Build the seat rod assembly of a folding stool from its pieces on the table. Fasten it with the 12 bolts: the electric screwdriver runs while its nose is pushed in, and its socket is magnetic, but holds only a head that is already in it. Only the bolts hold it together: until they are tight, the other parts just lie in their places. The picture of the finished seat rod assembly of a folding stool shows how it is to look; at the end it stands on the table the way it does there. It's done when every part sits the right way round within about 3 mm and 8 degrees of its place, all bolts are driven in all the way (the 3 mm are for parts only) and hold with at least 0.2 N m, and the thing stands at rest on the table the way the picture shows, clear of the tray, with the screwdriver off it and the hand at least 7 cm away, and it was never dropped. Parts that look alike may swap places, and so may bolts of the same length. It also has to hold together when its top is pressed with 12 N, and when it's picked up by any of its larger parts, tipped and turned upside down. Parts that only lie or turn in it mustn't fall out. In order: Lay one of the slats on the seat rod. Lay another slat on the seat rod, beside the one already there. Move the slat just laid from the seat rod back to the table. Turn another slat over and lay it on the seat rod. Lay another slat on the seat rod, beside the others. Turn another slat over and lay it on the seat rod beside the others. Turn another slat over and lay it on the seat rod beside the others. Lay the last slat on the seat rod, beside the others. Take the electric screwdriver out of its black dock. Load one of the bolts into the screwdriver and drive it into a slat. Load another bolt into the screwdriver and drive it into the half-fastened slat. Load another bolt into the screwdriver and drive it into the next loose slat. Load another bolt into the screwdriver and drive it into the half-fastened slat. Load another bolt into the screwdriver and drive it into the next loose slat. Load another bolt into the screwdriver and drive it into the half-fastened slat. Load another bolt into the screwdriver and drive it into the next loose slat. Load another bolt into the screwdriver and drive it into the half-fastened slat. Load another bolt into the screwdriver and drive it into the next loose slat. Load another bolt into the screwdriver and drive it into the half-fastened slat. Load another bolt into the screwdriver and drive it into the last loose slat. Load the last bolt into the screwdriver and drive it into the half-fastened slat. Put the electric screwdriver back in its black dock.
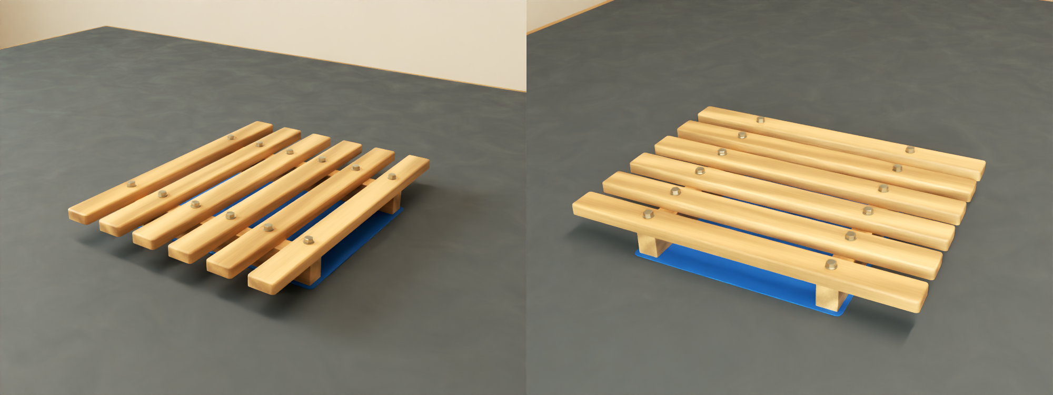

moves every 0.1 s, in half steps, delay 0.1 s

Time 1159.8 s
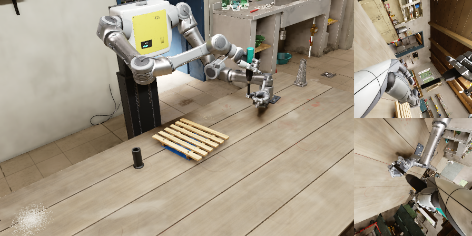C530 R584636583576537446535546581000t525580621i525584603m506548580r488546577e454621575 L578678595413472459457501590005t517465622i519434623m507453580r489457571e544674697

R461492480 L550514551512498481500t500497499i500503499m500500499
R452498471502502501500 L546512558516496475500t501494498i501506498m500500497r500499497
R445506467 L537508557519496470500t501490497i502509496m500500496r500500497
R441512462502502501500 L532506554522496469500t500491497r500500497
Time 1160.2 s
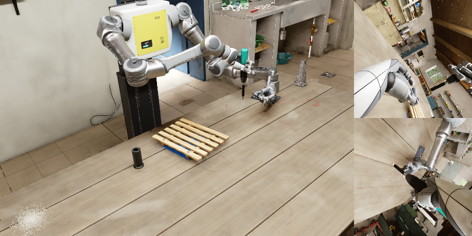C530 R576636578575537446536546581000t525580621i525584603m506548580r488546577e446621571 L589682606411488455455499589000t518459621i520438622m507453578r489456570e551672703

R442512460500504500500 L529506552522496469500t500494498i500506498m500500497r500500497
R445516460 L529506552521496468500t499506502i499496503m500500502r500500503
R446516458502504501500 L528508553519496470500i499496503
R444516457i500494498e448510488 L528506553521496471500t499505502i499496502
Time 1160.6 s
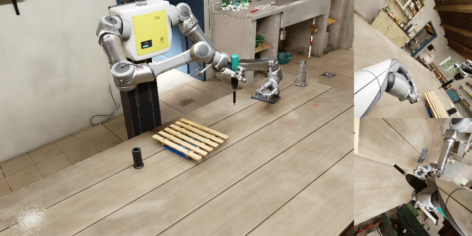C530 R564640569574537444537546580000t525580621i525584603m506548580r488546577e434624567 L596685618413517453452495587000t518457621i520441622m507453577r489457569e555672715

R443514456502502501500 L526504552522496469500m500500502
R440512457500504500500 L526506552521496468500m500500502
R441512459 L526506552519496470500
R441514462501504503500 L526508552521496471500
